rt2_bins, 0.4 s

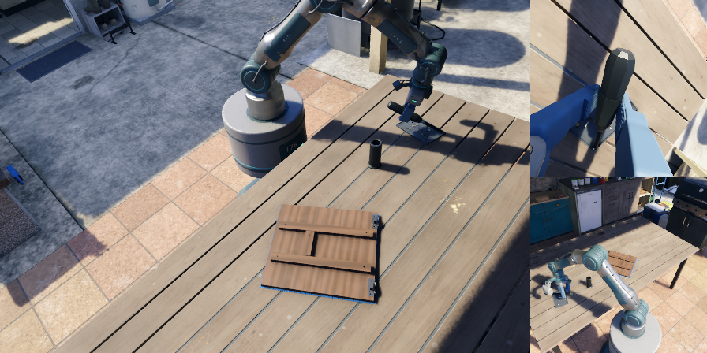R 499 261 839, -28 8 -96, -37 91 19, 29. Base. Camera 1053 -800 1770, -57 40 -72, 69 71 -15

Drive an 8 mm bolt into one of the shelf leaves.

0 129 129 131 170 154 101 255 128 128 128
